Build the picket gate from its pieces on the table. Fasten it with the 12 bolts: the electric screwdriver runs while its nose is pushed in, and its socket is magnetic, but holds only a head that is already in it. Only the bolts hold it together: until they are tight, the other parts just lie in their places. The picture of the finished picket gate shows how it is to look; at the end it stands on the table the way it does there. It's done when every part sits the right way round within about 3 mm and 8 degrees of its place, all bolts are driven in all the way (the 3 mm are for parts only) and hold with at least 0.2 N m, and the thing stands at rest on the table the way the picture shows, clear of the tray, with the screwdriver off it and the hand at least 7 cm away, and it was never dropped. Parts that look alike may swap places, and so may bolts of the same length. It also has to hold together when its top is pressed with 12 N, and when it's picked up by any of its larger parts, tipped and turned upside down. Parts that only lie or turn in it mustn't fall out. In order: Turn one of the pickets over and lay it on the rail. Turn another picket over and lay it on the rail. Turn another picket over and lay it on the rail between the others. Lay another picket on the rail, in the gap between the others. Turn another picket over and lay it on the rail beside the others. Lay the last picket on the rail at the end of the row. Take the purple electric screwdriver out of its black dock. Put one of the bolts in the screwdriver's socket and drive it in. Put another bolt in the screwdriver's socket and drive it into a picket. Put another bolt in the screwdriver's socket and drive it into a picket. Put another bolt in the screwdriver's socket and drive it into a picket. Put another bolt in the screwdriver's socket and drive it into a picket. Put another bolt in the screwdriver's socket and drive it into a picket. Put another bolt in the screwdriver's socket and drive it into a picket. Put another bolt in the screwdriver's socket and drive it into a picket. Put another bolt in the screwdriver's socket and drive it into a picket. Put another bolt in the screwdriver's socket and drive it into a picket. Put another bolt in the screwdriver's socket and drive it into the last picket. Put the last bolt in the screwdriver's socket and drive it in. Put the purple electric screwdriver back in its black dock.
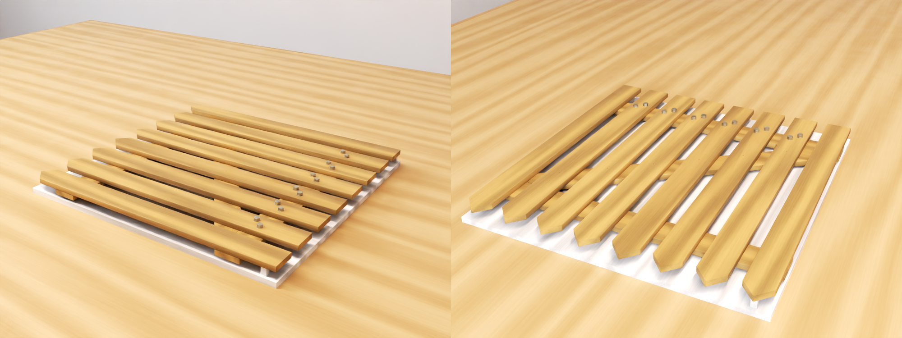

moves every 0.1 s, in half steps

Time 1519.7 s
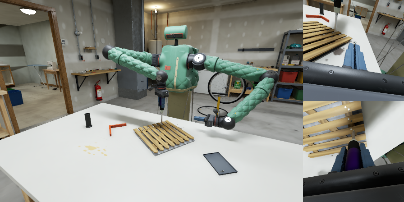C518 R522595499502600500452501588030e419499564 L581614493413505550550499587002e721545522

R535456498
R556446495
R570440492500502500500e554476461
R581440488
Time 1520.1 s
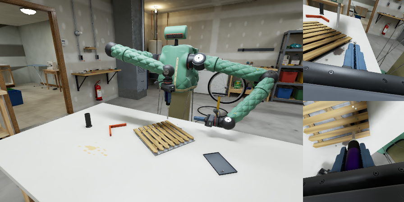C518 R534584497501600500453500588030e426494559 L581614493413505550550499587002e721545522

R586444487500502498500
R592450488500502498500e575484452
R592452488
R595458488498502500500
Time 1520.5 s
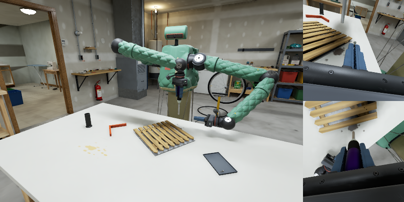C518 R554574494502600501454500589030e441488550 L581614493413505550550499587002e721545522

R595468488
R597476489
R587486489500502500500e584504460
R566498493
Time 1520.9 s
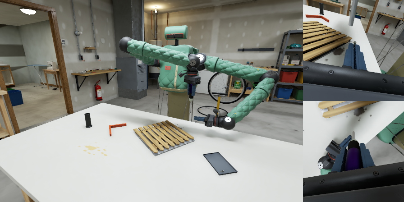C518 R573571491501600501455500589030e457487542 L581614493413505550550499587002e721545522

R547504496
R522506500
R508504501
R500500502
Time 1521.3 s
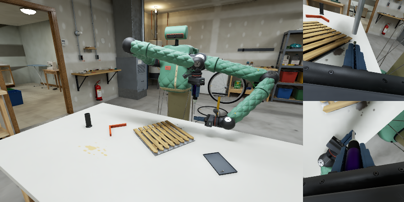C518 R578573490502600500455500589030e463488539 L581614493413505550550499587002e721545522

hold
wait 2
R499496504
hold
hold
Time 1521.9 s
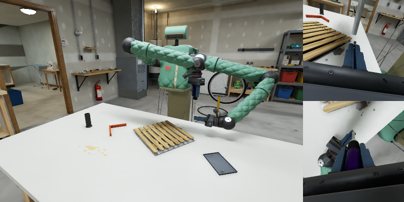C518 R578573491502600500455500589030e463488539 L581614493413505550550499587002e721545522

hold
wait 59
R501498504
R503502505
R507506507
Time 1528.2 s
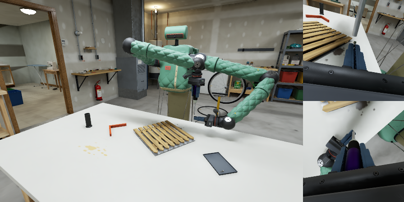C518 R579574491502600500455500589030e464488539 L581614493413505550550499587002e721545522

R507510507
R505510507
R501508506
R499504504
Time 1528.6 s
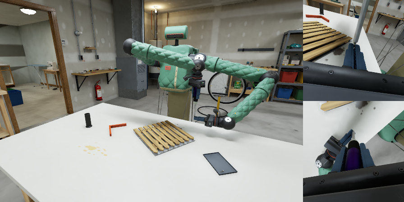C518 R580577492502600500455500589030e465490538 L581614493413505550550499587002e721545522

R500504502
R502504502
R499506504
R499508504
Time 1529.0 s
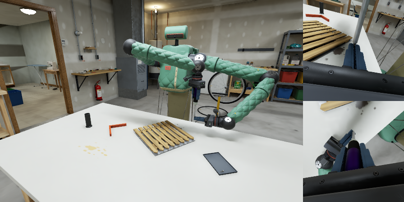C518 R580578491502600500455500589030e465491538 L581614493413506550550499587002e721545522

R499508504
R500506502
hold
hold
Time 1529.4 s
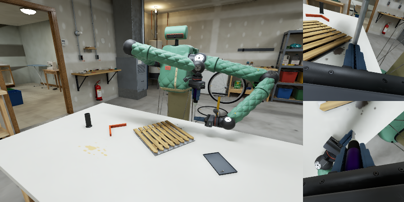C518 R580579491502600501455500589030e465491538 L581614493414506550550499587002e721545522

hold
hold
L499492504500500502506
hold
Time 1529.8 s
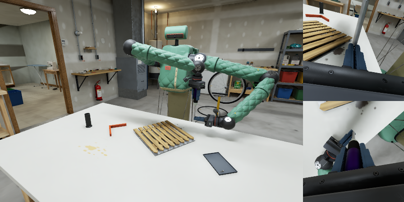C518 R580579491502600501455500589030e465491538 L581614493413506550550499587003e721545522

hold
hold
hold
hold
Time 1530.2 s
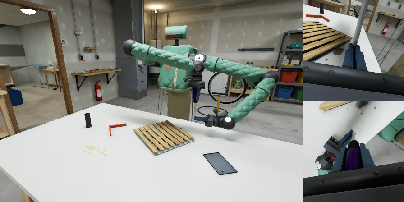C518 R580579491502600501455500589030e465492538 L581614493413506550550499587003e721545522

L500494502
hold
hold
hold
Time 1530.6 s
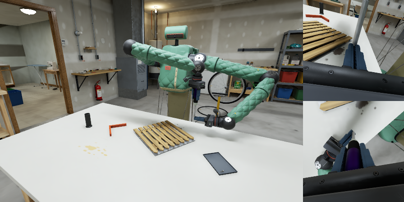C518 R580579491502600501455500589030e465491538 L581614493414505550550499587003e721545522

hold
hold
hold
hold
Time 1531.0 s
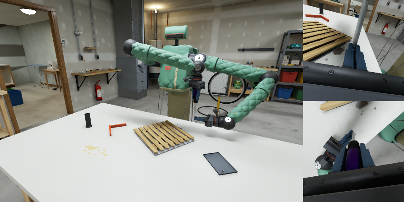C518 R580579491501600500455500589030e465491538 L581614493414506550550499586003e721545522

hold
hold
hold
hold
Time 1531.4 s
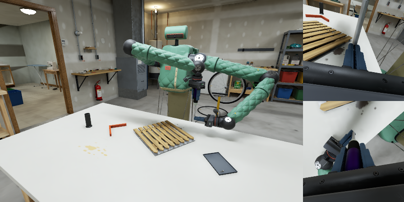C518 R580579491502600500455500589030e465491538 L581614493414506550550499587003e721545522

hold
hold
hold
hold
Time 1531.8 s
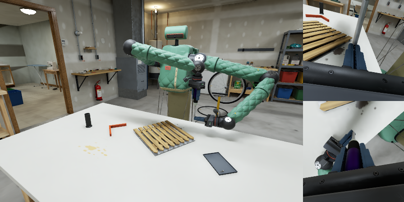C518 R580579491502600501455500589030e465491538 L581614493414506550550499587003e721545522

hold
hold
hold
hold
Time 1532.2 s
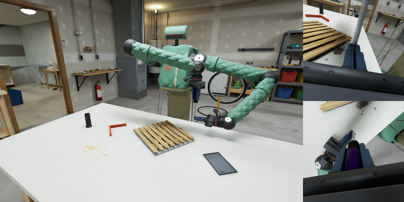C518 R580579491501600500455500589029e465491538 L581614493414506550550499587003e721545522

hold
hold
hold
hold
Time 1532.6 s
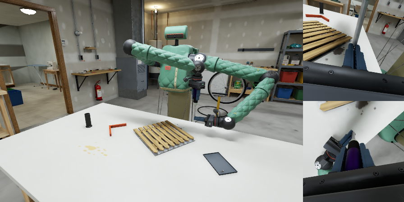C518 R580579491502600501455500589030e465491538 L581614493414506550550499587003e721545522

hold
hold
hold
hold
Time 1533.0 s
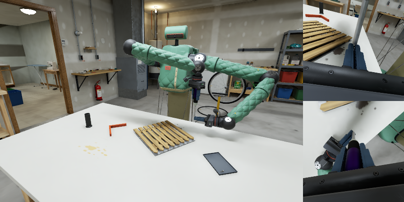C518 R580579491501600500455500589030e465491538 L581614493414506550550499586003e721545522

hold
R499504504
R499502504
hold
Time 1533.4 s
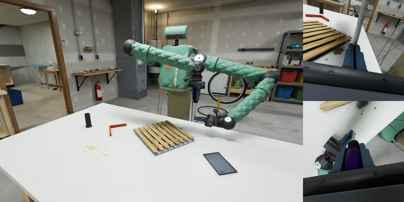C518 R580579491502600501455500589030e465492538 L581614493414506550550499587003e721545522

hold
hold
hold
hold
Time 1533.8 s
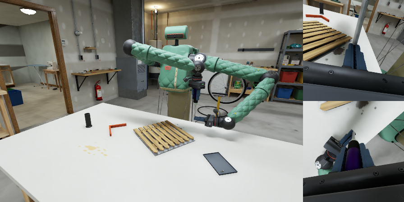C518 R580579491502600501455500589029e465491538 L581614493413506550550499587003e721545522

hold
hold
hold
hold
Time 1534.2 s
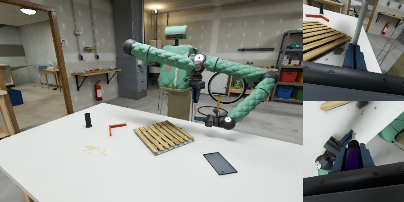C518 R580579491502600501455500589029e465491538 L581614493414506550550499587003e721545522

hold
hold
hold
hold
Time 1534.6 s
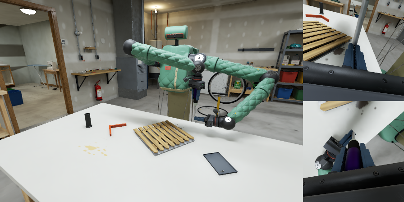C518 R580579491502600500455500589030e465491538 L581614493414506550550499587003e721545522

hold
hold
hold
hold
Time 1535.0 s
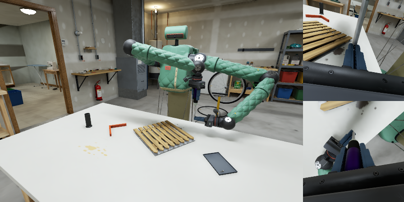C518 R580579491502600500455501589030e465491538 L581614493414505550550499587003e721545522

hold
hold
hold
hold
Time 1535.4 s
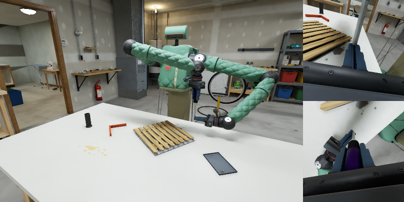C518 R580579491502600500455501589030e465491538 L581614493414506550550499586003e721545522

hold
hold
hold
hold
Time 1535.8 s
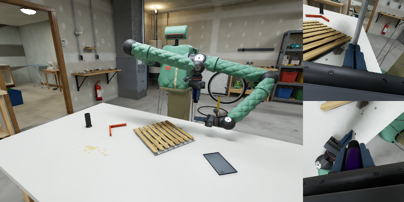C518 R580579491502600500455501589030e465491538 L581614493414506550550499587003e721545522

hold
hold
hold
hold
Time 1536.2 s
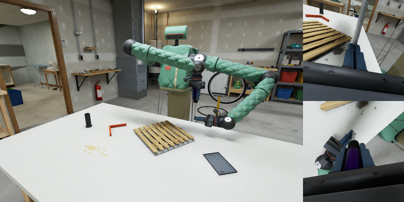C518 R580579491502600500455501589030e465491538 L581614493414506550550499587003e721545522

hold
hold
hold
hold
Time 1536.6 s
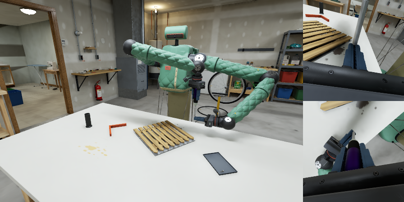C518 R580579491502600500455501589030e465491538 L581614493414506550550499587003e721545522

hold
hold
hold
hold
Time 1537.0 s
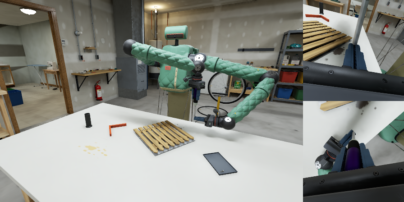C518 R580579491502600501455500589029e465491538 L581614493414506550550499587003e721545522

hold
hold
hold
hold
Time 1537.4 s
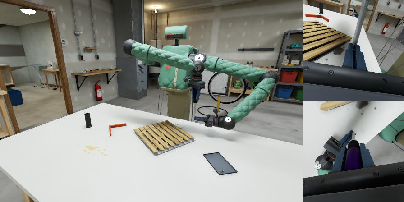C518 R580579491502600500455501589030e465491538 L581614493414506550550499587003e721545522

hold
hold
hold
hold
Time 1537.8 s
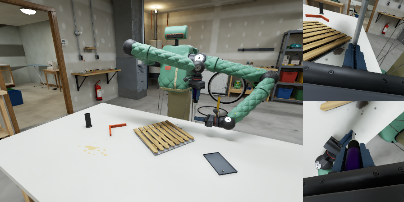C518 R580579491502600501455500589030e465491538 L581614493414506550550499587003e721545522

hold
hold
hold
hold
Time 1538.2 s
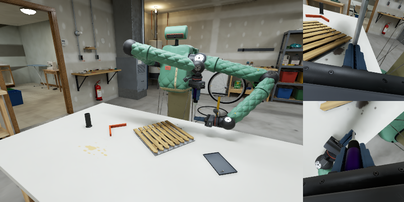C518 R580579491502600501455500589030e465491538 L581614493414505550550499587003e721545522

hold
hold
hold
hold
